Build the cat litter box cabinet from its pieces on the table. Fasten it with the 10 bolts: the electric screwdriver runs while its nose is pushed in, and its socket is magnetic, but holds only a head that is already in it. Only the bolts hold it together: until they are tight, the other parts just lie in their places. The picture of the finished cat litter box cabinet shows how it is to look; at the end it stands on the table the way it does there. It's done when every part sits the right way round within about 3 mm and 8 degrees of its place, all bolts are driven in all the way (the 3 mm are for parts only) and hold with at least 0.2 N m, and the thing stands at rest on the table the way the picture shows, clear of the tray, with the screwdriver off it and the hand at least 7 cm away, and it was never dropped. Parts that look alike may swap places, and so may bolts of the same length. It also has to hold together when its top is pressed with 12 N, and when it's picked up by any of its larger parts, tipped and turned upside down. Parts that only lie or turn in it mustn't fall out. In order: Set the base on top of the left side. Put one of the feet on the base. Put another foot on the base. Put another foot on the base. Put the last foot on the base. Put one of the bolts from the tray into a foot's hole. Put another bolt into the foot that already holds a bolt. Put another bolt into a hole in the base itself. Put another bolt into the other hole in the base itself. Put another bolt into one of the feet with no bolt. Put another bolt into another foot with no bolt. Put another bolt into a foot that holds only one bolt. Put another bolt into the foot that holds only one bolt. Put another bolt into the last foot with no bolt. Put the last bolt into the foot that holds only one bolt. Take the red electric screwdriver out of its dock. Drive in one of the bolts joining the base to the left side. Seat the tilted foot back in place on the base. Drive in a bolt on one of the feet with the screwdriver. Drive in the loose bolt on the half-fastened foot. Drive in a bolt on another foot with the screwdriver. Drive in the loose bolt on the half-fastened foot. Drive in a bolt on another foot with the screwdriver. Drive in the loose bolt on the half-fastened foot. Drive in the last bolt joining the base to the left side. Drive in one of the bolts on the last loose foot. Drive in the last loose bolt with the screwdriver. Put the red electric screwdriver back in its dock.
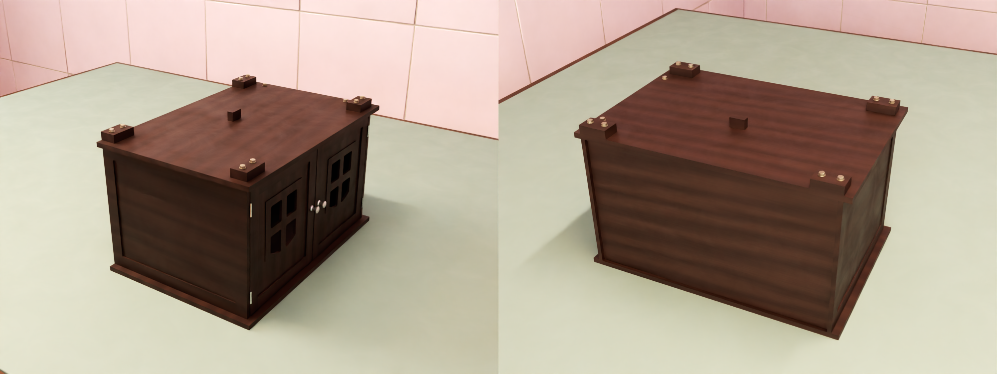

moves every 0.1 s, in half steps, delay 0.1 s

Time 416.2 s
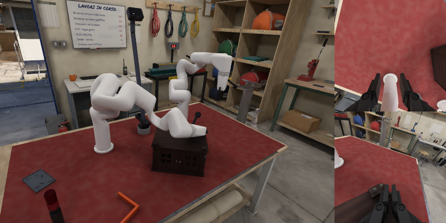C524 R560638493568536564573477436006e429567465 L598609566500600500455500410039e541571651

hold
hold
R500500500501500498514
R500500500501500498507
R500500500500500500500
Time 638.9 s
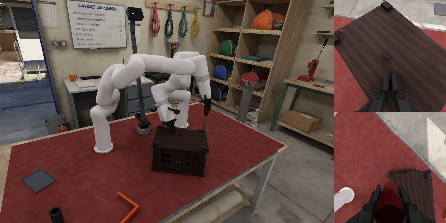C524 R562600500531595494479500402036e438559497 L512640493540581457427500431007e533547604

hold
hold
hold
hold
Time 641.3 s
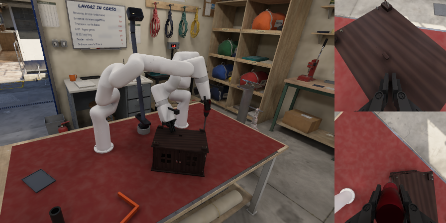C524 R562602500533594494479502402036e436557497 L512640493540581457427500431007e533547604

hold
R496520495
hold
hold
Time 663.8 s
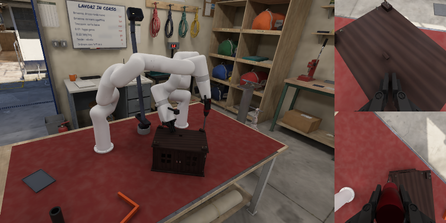C524 R562600499531595494479500402036e437558499 L512640493540581457427500431007e533547604

hold
hold
hold
hold
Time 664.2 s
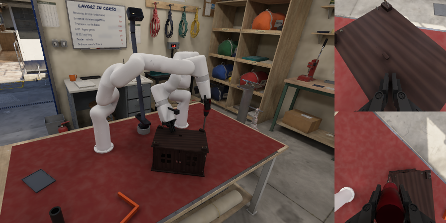C524 R562600499531595494479500402036e437558499 L512640493540581457427500431007e533547604

hold
hold
hold
hold
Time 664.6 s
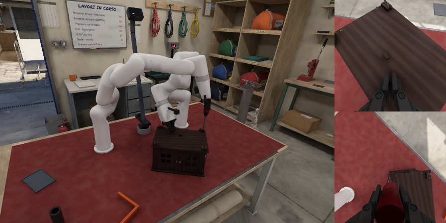C524 R562600499531595494479500402036e437558499 L512640493540581457427500431007e533547604

hold
hold
hold
hold
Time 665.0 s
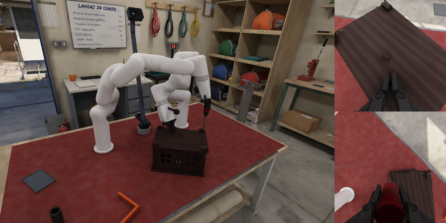C524 R562600499531595494479501402036e437558499 L512640493540581457427500431007e533547604

hold
hold
hold
hold
hold
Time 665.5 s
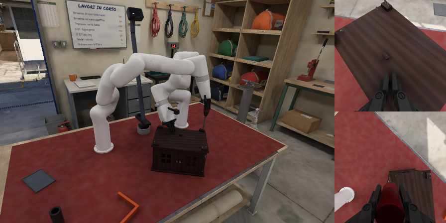C524 R562600499531595494479501402036e437558499 L512640493540581457427500431007e533547604

hold
hold
hold
R500504500
R500510500
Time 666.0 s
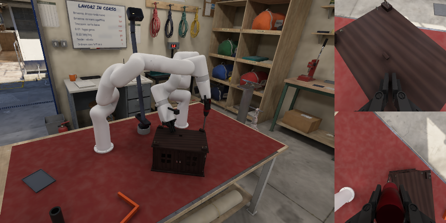C524 R562600499531595494479501402036e437558499 L512640493540581457427500431007e533547604

R500516500
R499520497
R496518495
R496516495
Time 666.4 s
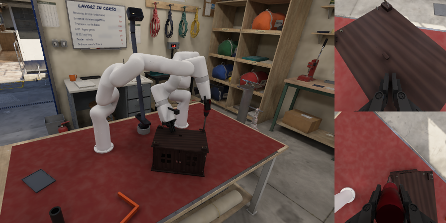C524 R562602500532595495479502402036e436557499 L512640493540581457427500431007e533547604

R496516495
hold
R497516493
hold
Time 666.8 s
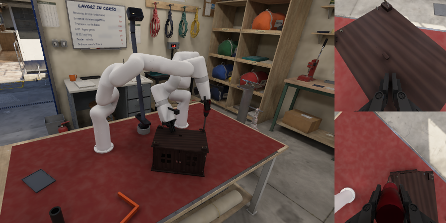C524 R562602500532594495479502402036e436557499 L512640493540581457427500431007e533547604

hold
R497518493
hold
hold
hold
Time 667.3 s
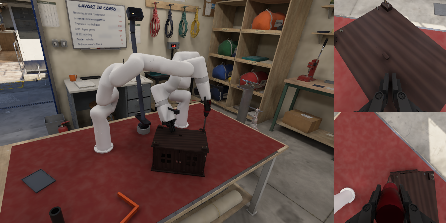C524 R562602500533594495479502402036e436557499 L512640493540581457427500431007e533547604

hold
hold
hold
hold
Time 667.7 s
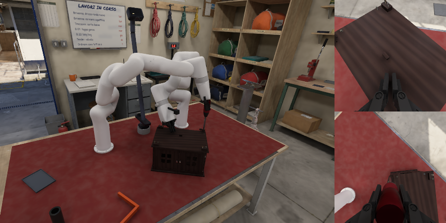C524 R562602500533594495479502402036e436557499 L512640493540581457427500431007e533547604

hold
hold
hold
hold
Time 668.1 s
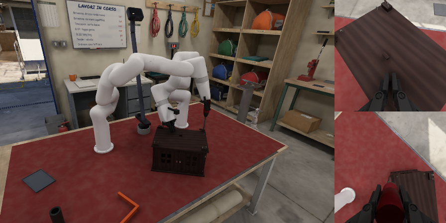C524 R562602500532594495479502402036e436557499 L512640493540581457427500431007e533547604

hold
R497518493
hold
hold
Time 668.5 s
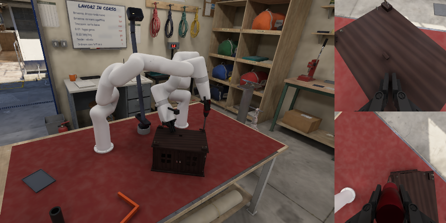C524 R562602500533594495479502402036e436557499 L512640493540581457427500431007e533547604

hold
hold
hold
hold
R497516493
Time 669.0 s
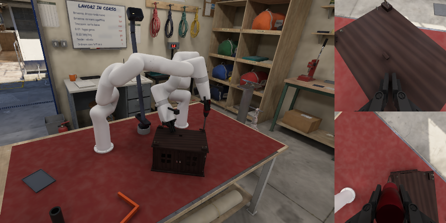C524 R562602500533594495479502402036e436557499 L512640493540581457427500431007e533547604

hold
hold
hold
hold
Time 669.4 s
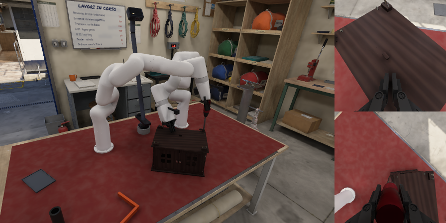C524 R562602500533594495479502402036e436557499 L512640493540581457427500431007e533547604

hold
hold
R497518493
hold
hold
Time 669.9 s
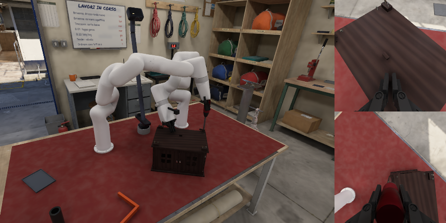C524 R562602500533594495479502402036e436557499 L512640493540581457427500431007e533547604

hold
hold
hold
hold
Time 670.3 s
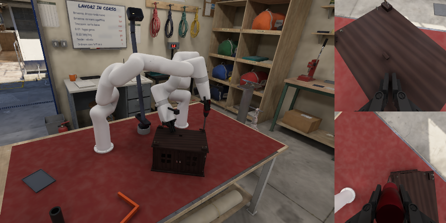C524 R562602500533594495479502402036e436557499 L512640493540581457427500431007e533547604

hold
hold
hold
hold
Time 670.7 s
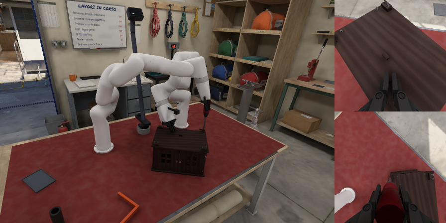C524 R562602500533594495479502402036e436557499 L512640493540581457427500431007e533547604

hold
hold
hold
hold
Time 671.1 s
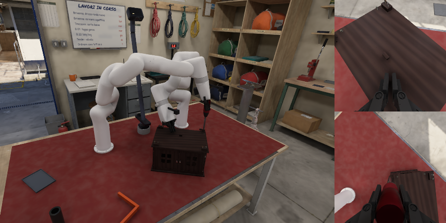C524 R562602500533594495479502402036e436557499 L512640493540581457427500431007e533547604

hold
hold
hold
hold
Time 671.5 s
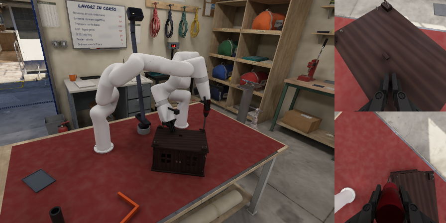C524 R562602500533594495479502402036e436557499 L512640493540581457427500431007e533547604

hold
hold
hold
hold
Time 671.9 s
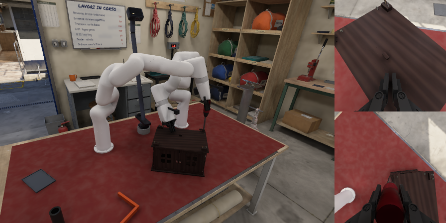C524 R562602500533594495479502402036e436557499 L512640493540581457427500431007e533547604

hold
hold
R498516492
hold
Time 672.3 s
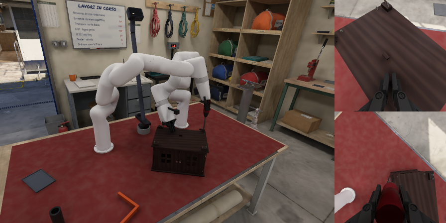C524 R562602500533594495479502402036e436557499 L512640493540581457427500431007e533547604

hold
hold
hold
hold
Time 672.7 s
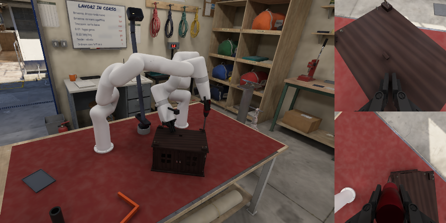C524 R562602500532595495479503402036e436557499 L512640493540581457427500431007e533547604

hold
hold
hold
hold
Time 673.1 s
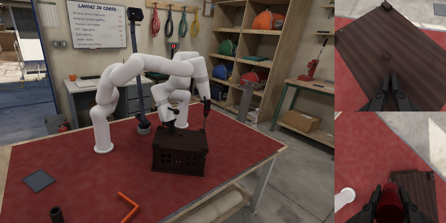C524 R562602500532594495479503402036e436557499 L512640493540581457427500431007e533547604

hold
hold
hold
hold
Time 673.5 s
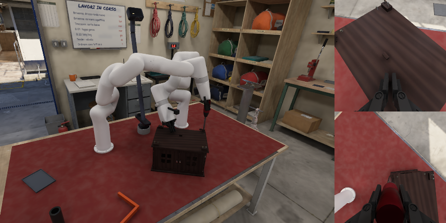C524 R562602500532594495479503402036e436557499 L512640493540581457427500431007e533547604

hold
hold
hold
R497518493
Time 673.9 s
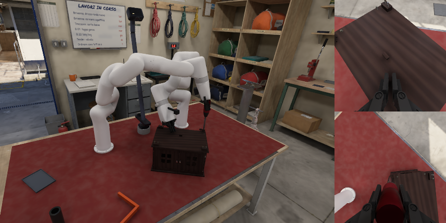C524 R562602500532594495479503402036e436557499 L512640493540581457427500431007e533547604

hold
hold
hold
hold
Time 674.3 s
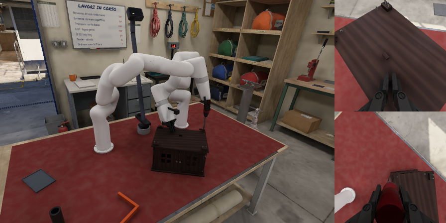C524 R562602500532594495479502402036e436557499 L512640493540581457427500431007e533547604

hold
hold
hold
hold
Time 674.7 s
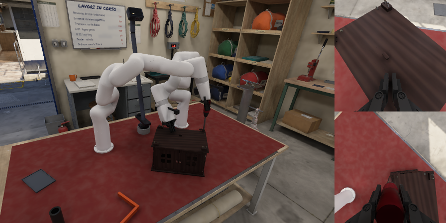C524 R562602500532594495479502402036e436557499 L512640493540581457427500431007e533547604

hold
hold
R498516492
hold
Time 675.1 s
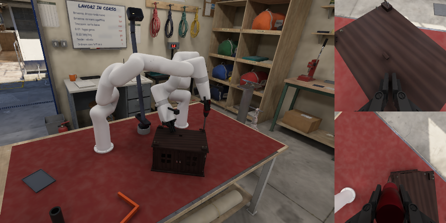C524 R562602500532594495479502402036e436557499 L512640493540581457427500431007e533547604

hold
hold
hold
hold
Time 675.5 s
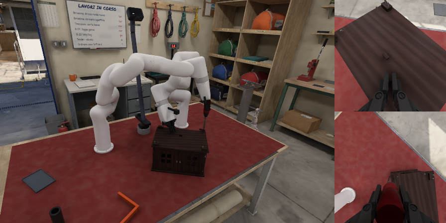C524 R562602500532595495479503402036e436557499 L512640493540581457427500431007e533547604

hold
hold
hold
hold
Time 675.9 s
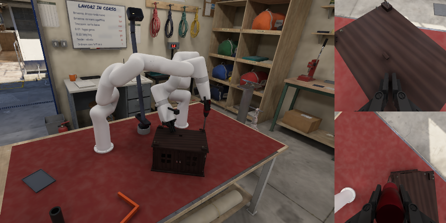C524 R562602500532595495479503402036e436557499 L512640493540581457427500431007e533547604

hold
hold
hold
hold
